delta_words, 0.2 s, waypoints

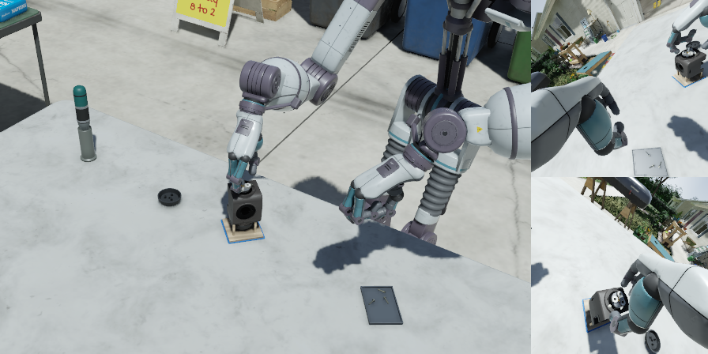R -1 957 1269, 1 100 0, -42 0 -91, 40, tips 22 17 145, 22 100 147, 8 54 92. L 264 867 1025, 0 100 0, 94 0 34, 8, tips 24 -38 133, 26 -78 135, 9 -55 93. Base. Camera 1112, 3 60 80, 100 -5 0

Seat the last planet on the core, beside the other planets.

R down 9 away 2 tipaway 0 open 1t500500500i500500500m500500500 L left 1 close 1t500500500i500500500m500500500 B500500500
